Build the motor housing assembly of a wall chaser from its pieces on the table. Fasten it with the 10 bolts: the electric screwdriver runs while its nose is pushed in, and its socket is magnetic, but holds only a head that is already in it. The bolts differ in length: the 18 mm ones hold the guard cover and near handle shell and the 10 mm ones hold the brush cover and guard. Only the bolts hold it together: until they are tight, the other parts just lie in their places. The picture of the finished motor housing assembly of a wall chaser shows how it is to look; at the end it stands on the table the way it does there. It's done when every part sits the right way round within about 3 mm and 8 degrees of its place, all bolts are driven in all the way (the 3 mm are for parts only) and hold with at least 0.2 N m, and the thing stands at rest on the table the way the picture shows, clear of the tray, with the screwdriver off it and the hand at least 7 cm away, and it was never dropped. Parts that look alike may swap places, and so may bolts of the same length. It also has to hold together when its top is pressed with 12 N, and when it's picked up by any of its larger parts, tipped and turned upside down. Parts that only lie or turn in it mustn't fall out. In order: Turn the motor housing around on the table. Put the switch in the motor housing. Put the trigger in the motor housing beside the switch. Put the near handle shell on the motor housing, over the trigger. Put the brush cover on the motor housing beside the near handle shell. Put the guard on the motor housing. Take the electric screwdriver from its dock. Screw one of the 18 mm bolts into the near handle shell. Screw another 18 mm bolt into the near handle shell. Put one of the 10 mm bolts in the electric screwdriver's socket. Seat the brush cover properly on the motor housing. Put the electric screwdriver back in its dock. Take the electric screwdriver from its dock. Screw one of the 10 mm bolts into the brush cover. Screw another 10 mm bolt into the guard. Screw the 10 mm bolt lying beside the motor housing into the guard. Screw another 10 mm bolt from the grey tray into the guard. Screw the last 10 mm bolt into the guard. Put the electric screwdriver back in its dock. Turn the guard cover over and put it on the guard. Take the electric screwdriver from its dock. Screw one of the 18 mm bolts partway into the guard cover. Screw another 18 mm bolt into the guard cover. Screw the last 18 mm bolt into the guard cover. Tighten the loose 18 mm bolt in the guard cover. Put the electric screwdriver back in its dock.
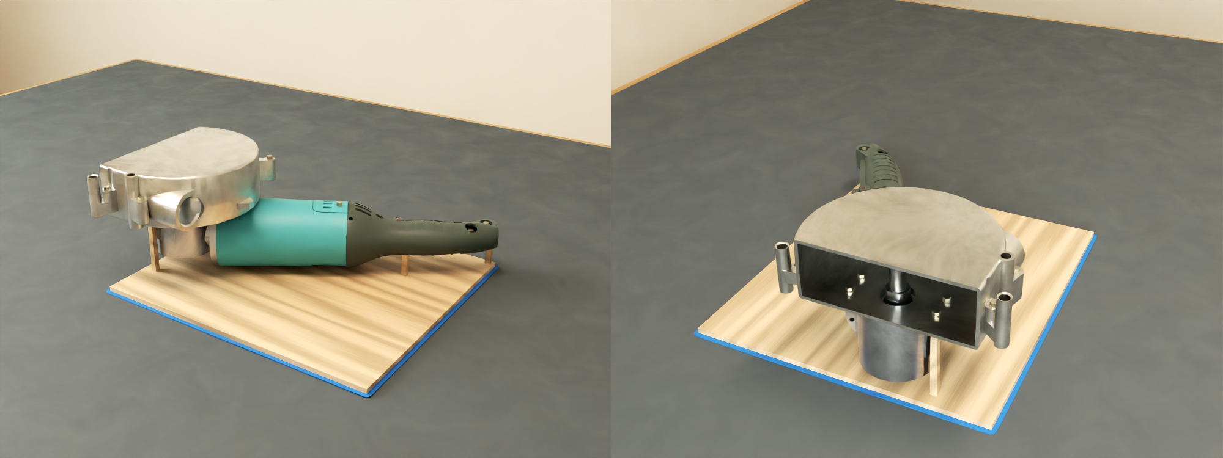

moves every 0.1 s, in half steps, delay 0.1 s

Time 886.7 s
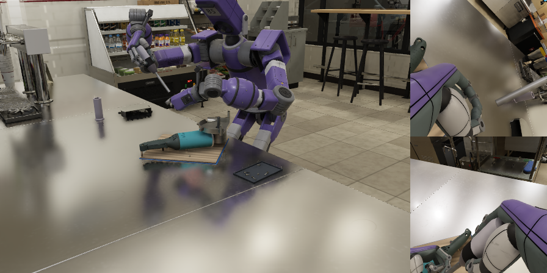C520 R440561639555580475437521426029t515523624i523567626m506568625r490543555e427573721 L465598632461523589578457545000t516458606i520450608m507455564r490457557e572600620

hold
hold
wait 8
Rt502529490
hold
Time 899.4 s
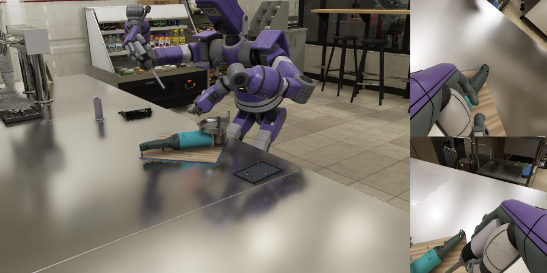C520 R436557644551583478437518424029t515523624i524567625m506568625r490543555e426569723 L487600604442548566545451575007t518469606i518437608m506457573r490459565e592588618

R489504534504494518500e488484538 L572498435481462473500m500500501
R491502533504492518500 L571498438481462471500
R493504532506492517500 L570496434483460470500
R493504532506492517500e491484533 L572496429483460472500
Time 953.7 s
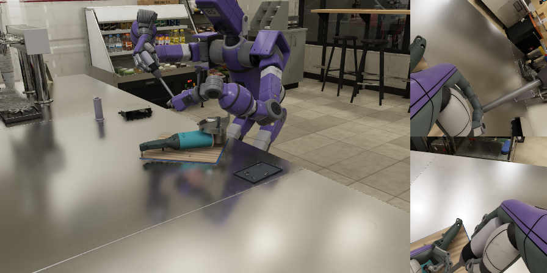C520 R445566639553581476424533444029t515523624i524567625m506568625r490543555e425565723 L466599633462523589579457545000t517461606i519449608m507455563r490457556e563615630

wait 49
Ri497483494
Lt501494497i501507496
Lt500501500i500501500
Li500499500
Lt500502500i500498500
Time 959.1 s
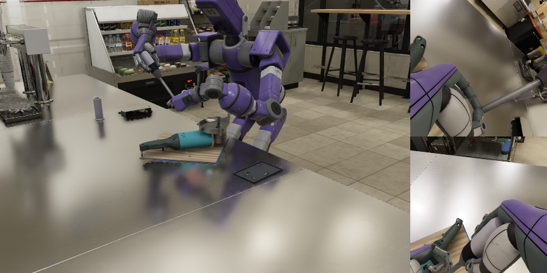C520 R445566639553581476424533444029t516523624i524567625m506568625r490543555e425565723 L466599633462523589579457545000t517461607i519449608m507455563r490457556e563615630

Lt500503500i500497500
Lt500503500i499497500
Lt500508500i498489500m500501504r500502504
R503502501499500498500 Lt500506500i498488499m500501507r500501505
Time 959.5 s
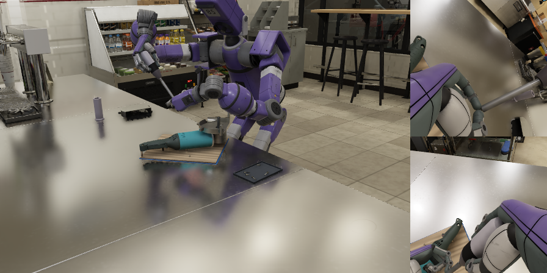C520 R445566639553581476424533444029t516523624i524567625m506568625r490543555e425565723 L466599633462523589579457545000t517465607i519445608m507455563r490457556e563615630

Ri498483495 Lt500503500i499490499r500501505
Rt503530490 L500502500i500498500m500500506r500501505
Lt500499500i500502500m500500505r500501505
Li500503500r500501504
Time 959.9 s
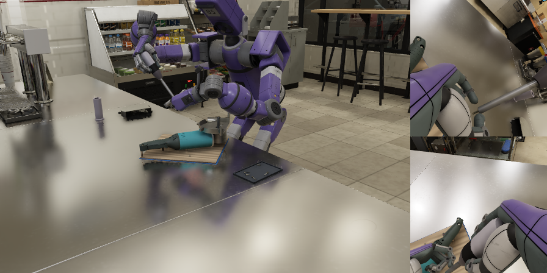C520 R445567639554581476424534444029t516523624i524567625m506568625r490543555e425566723 L465599633462523589579458545009t517469607i518435608m507456571r490459563e563615630

hold
Li500501500
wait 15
Rt502530490
hold
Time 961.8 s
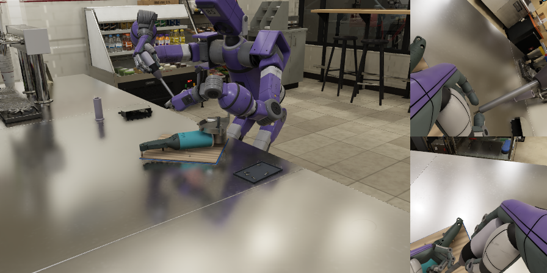C520 R445567639554581476424534444029t516523624i524567625m506568625r490543555e425566723 L465599633462523589579457545007t517469606i518437608m507456574r490460566e563615630

hold
Rt504530490
hold
hold
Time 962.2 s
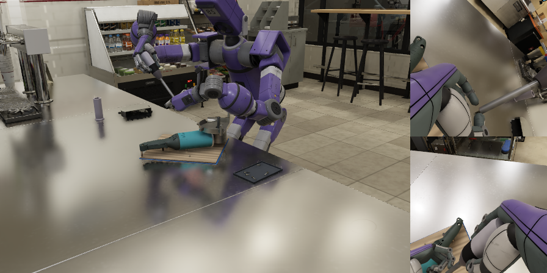C520 R445567639554581476424534444029t515523624i524567625m506568625r490543555e425566723 L465599633462523589579457545007t517469606i518437608m507456574r490460566e563615630

hold
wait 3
R498494501 L502500495
R494488502 L511498479
R493486505501500502500 L525494463495500498500
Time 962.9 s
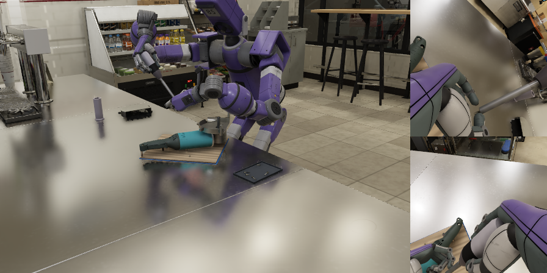C520 R445567639554581476424534444029t515523624i524567625m506568625r490543555e425566723 L466599633462523589579457545007t517469606i518437608m507456574r490460566e563615630

R501490508503500509500 L544484452483502494500
R516504509506498517500 L556474450469504490500
R541528506506498523500 L561468456457504486500
R555548503508498529500e504494492 L562466467449506483500
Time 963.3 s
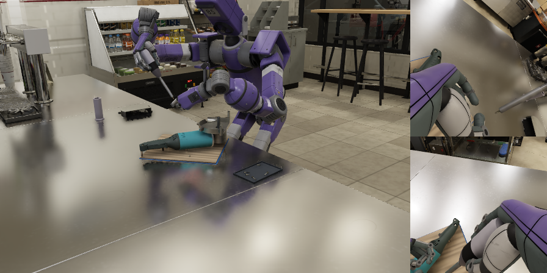C520 R445566640548585478423530444029t515523624i524567625m506568625r490543555e425564723 L474597623464536586577460549007t517469606i518437608m507456574r490460566e567609625

R561558503511496530500e505480490 L566464470446506479500
R561556503511496530500e507468485 L566462470446506481500
R563556504512498532500e514466474 L562462471444506482500e535442479
R563552504510498533500e522456466 L560462472444506482500
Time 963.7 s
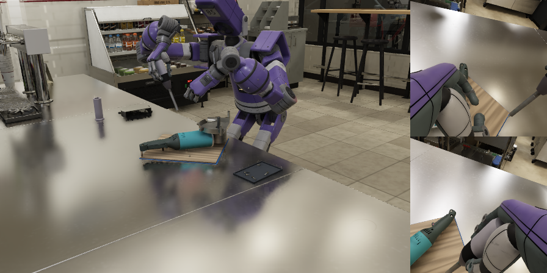C520 R459580641525596487418514444029t515523624i524567626m506568625r490543555e428559718 L490590614476575562574473561007t517469606i518437608m507456574r490460566e577594617

R564554506509496531500e528450460 L562464473446506481500e534446488
R558560507510496528500e533454456 L562468473446506479500
R543556506510498522500i497483494e530470459 L559470474448506481500e540450487
R529542504505498513500e524476472 L554466478451504484500
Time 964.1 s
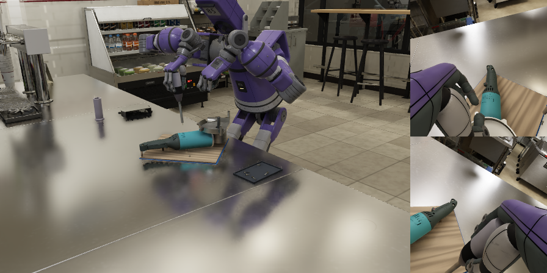C520 R471593643503600494418499443029t516523624i524567626m506568625r490543555e434550709 L504583607491596527574489566007t517469606i518437608m507456574r490460566e585583614

R516530503502500506500e512484487 L545476483461504487500e541462502
R505520502501500502500m500487495 L531490486473504491500
R500506500e500494500 L516492492485502495500
R500504500 Le503498501
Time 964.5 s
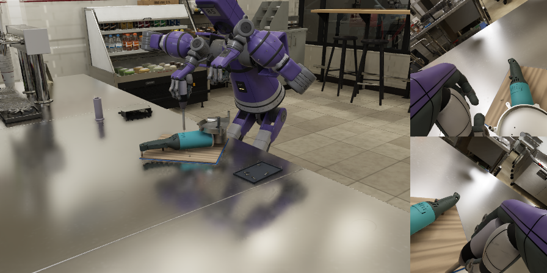C520 R474600644499600495418496442029t516523624i524567625m506568625r490543555e436548707 L513579602500600501576500565007t517469606i518437608m507456574r490460566e592576615

R500500500e500498500
R503502501 Le495508498
R502496499e501496502
Le497506497
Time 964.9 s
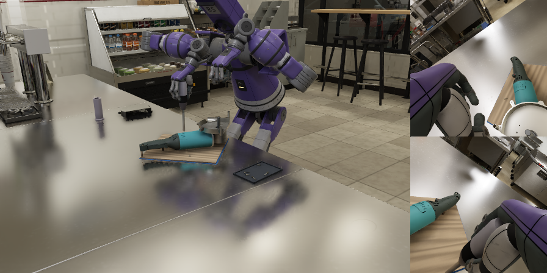C520 R474601644499600495418497442029t516523624i524567625m507568625r490543555e436549707 L514579602500600500576500565007t517469606i518437608m507456574r490460566e591578615

hold
L500500500
hold
hold
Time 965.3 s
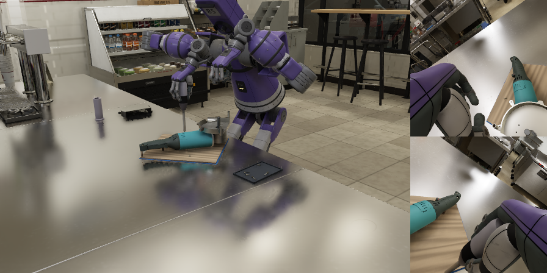C520 R474600644499600495418496442029t516523624i524567625m507568625r490543555e436547707 L514579602500600500576500565007t517469606i518437608m507456574r490460566e591577615

hold
hold
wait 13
Rt502530490
hold
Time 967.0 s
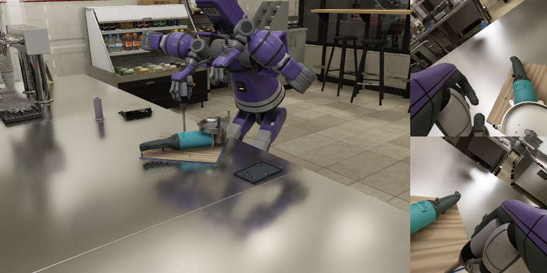C520 R474600643499600495418496442029t516523624i524567625m507568625r490543555e436547707 L514579602500600500576500565007t517469606i518437608m507456574r490460566e591577615

hold
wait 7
Ri498484495
hold
hold
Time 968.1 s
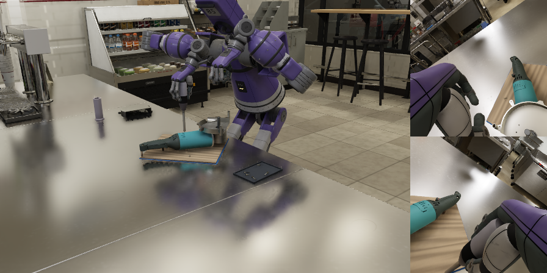C520 R474600643499600495418496442029t515523624i524567625m507568625r490543555e436547707 L514579602500600500576500565007t517469606i518437608m507456574r490460566e591577615

hold
hold
Rt503530490
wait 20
Rt504530490
hold
Rm499487495
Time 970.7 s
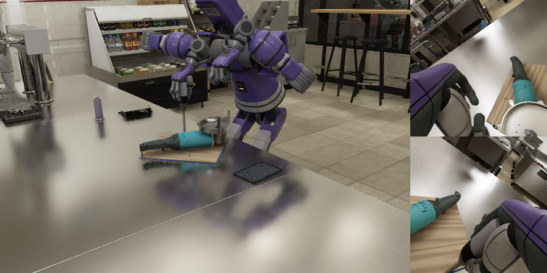C520 R474600643499600495418496442029t516523624i525567625m507568625r490543555e436547707 L514579602500600500576500565007t517469606i518437608m507456574r490460566e591577615

R499500503
R499502503t502530490
R499504503
R499506503
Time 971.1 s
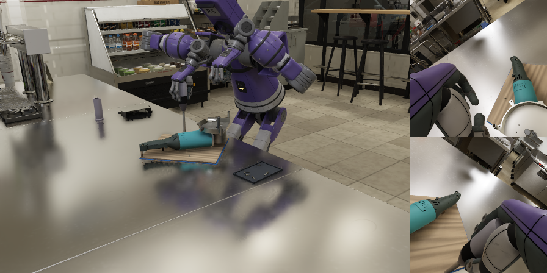C520 R474601644499600495418496442029t517523624i525567625m506567625r490543555e436548707 L514579602500600500576500565007t517469606i518437608m507456574r490460566e591577615

R499504503
hold
hold
R500498500
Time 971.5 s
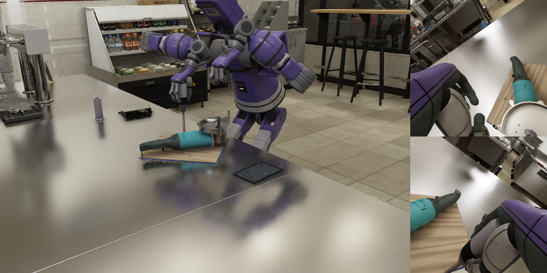C520 R473602644499600495418496442029t516523624i525567625m506568625r490543555e435548708 L514579602500600500576500565007t517469606i518437608m507456574r490460566e591577615

hold
hold
hold
hold
Rt502530490
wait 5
Rt502530490
hold
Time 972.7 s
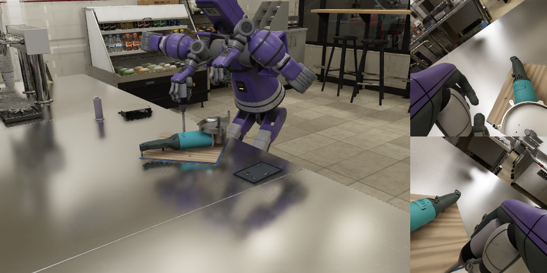C520 R474602644499600495418496442029t516523624i525567625m506568625r490543555e435548708 L514579602500600500576500565007t517469606i518437608m507456574r490460566e591577615

hold
hold
R500500500
hold
R498500501
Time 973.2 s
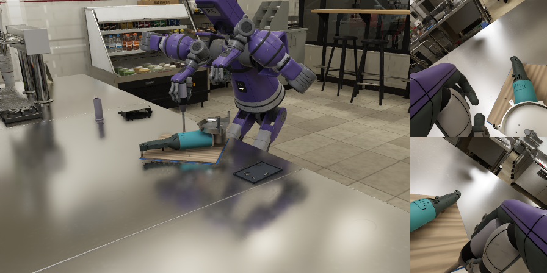C520 R473602644499600495418496442029t516523624i525567625m506568625r490543555e435549708 L514579602500600500576500565007t517469606i518437608m507456574r490460566e591577615

R498502501
hold
R501500502
hold
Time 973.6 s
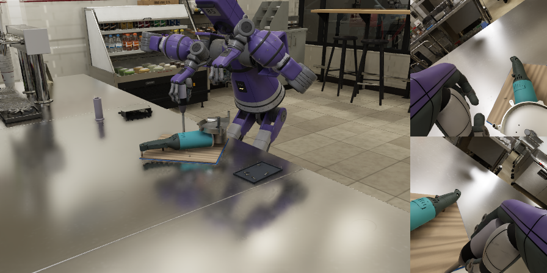C520 R473603644499600495418496442029t516523624i525567625m506568625r490543555e435549708 L514579602500600500576500565007t517469606i518437608m507456574r490460566e591577615

R502498499
hold
hold
R500498500
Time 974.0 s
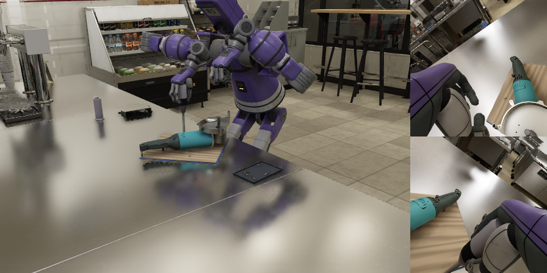C520 R473603644499600495418496442029t516523624i525567625m506568625r490543555e435549708 L514579602500600500576500565007t517469606i518437608m507456574r490460566e591577615

hold
hold
hold
hold
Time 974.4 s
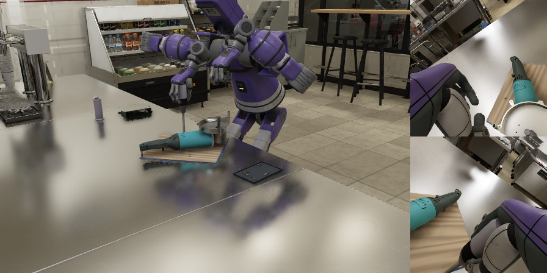C520 R473603644499600495418496442029t516523624i525567625m506568625r490543555e435549708 L514579602500600500576500565007t517469606i518437608m507456574r490460566e591577615

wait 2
Ri497483495
hold
R500498500
Rt502530490
hold
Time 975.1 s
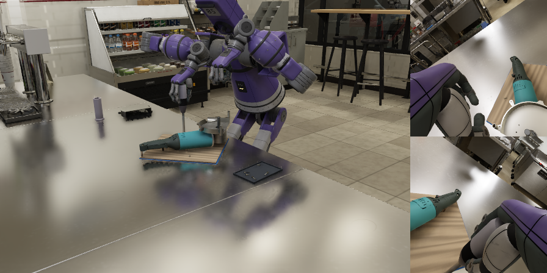C520 R473603644499600495418496442029t516523624i524567626m506568625r490543555e435549708 L514579602500600500576500565007t517469606i518437608m507456574r490460566e591577615

hold
hold
hold
hold
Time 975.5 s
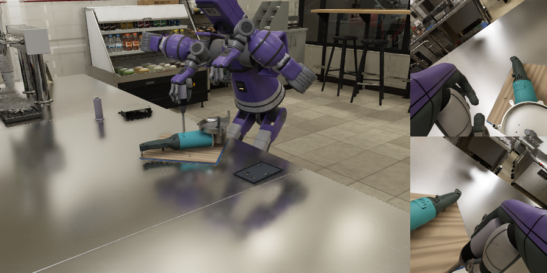C520 R473603644499600495418496442029t515523624i524567626m506568625r490543555e435549708 L514579602500600500576500565007t517469606i518437608m507456574r490460566e591577615

hold
hold
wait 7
Ri497483494
hold
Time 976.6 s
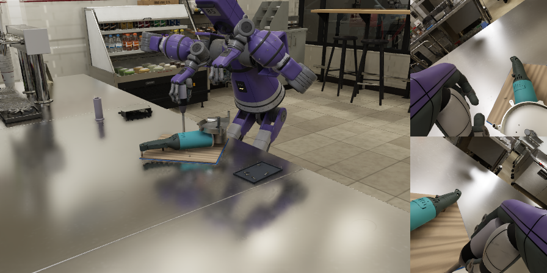C520 R473603644499600495418496442029t515523624i524567626m506568625r490543555e435549708 L514579602500600500576500565007t517469606i518437608m507456574r490460566e591577615

hold
hold
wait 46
R501498502
R501498504
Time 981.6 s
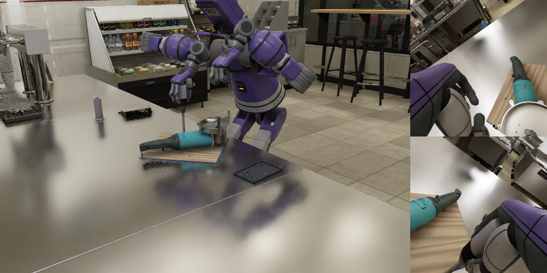C520 R473603644499600495418496442029t515523624i524567625m506568625r490543555e435549708 L514579602500600500576500565007t517469606i518437608m507456574r490460566e591577615

R500498506
R500498506
R500498506
R501498508
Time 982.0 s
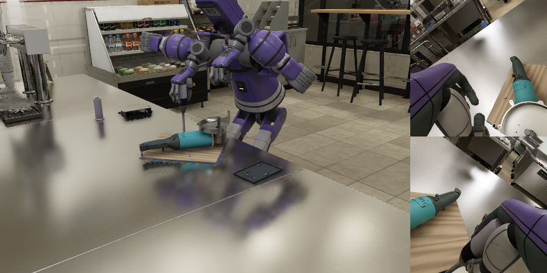C520 R474603645499600495418496442029t515523624i524567625m506568625r490543555e435549708 L514579602500600500576500565007t517469606i518437608m507456574r490460566e591577615

R502498510
R502498510
R502498510
R502498510
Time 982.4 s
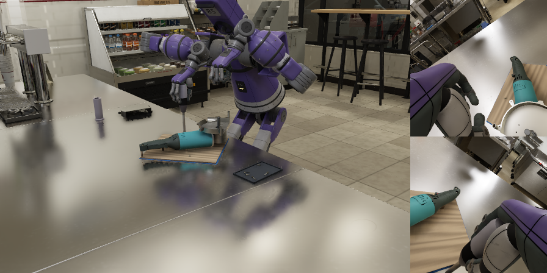C520 R474603648499600495418496442029t515523624i524567625m506568625r490543555e434549709 L514579602500600500576500565007t517469606i518437608m507456574r490460566e591577615

R502498510
R502498510
R502498510
R503496508
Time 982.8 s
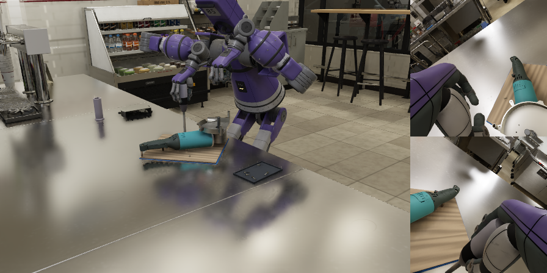C520 R474604649499600495418496442029t515523624i524567625m506568625r490543555e434549710 L514579602500600500576500565007t517469606i518437608m507456574r490460566e591577615

R502496506
R501498504
R503496501
R501492497
